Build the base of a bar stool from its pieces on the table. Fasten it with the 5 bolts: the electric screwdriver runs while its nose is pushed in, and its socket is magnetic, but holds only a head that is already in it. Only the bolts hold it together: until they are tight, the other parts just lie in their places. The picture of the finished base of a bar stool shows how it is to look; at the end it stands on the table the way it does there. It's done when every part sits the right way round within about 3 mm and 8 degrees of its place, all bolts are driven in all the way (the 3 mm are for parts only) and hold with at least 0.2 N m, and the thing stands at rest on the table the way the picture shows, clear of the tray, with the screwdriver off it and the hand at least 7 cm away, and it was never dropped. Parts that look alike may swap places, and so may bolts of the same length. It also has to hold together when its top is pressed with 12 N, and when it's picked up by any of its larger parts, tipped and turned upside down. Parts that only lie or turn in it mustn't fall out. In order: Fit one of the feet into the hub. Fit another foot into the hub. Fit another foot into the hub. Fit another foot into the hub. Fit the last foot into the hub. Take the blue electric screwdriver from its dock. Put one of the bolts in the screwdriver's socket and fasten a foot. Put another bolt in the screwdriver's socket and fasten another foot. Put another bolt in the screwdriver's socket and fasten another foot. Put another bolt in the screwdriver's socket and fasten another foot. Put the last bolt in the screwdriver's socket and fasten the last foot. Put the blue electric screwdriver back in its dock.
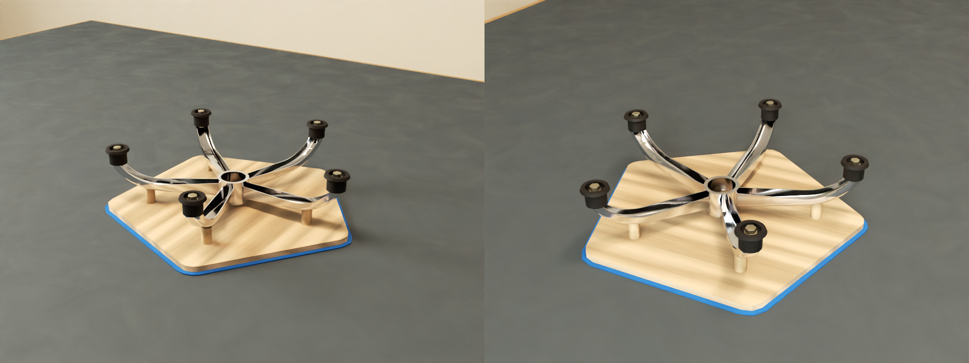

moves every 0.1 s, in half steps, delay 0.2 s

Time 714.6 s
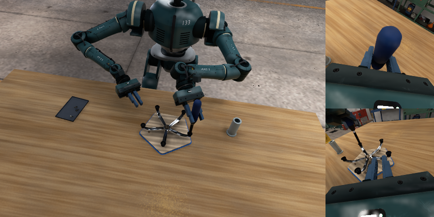C547 R482676417556522420418500443013e397656511 L541659381535547419408500461031e593643447

R461480503472480511500 L501496498
R440486509466472519500 L502490501
R423498517464468525500 L503484504
R413508516467464531500 L500470504500502500500
R413510514472464535500 L492460507501506498500
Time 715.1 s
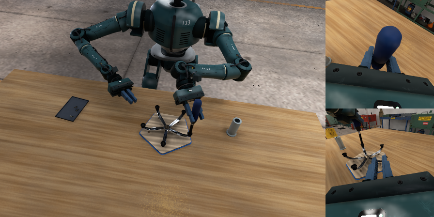C547 R473672418566512426429480433013e393654518 L541658381534547419408500461031e593643447

R411512511480466542500 L478466514501514498500
R406516515487466547500 L458468522500524500500
R403518518493470552500 L442468532499532502500
R401518517500474555500 L428472543500540500500
R405516514507478559500 L420478553500544500500
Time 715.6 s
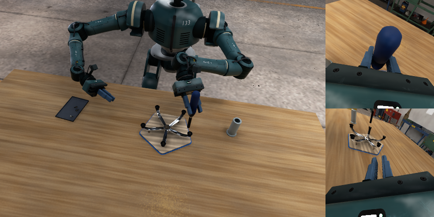C547 R448675422581525448468444424013e391648523 L536649384525547416404501471031e594639447

R407516513514484560500 L415480557500544500500
R411518515520492560500 L414484559500544500500
R414520517523496560500e502468481 L417486558500544500500
R417524516526502557500 L419486559499546502500
R419528517531508557500 L416488560499546502500
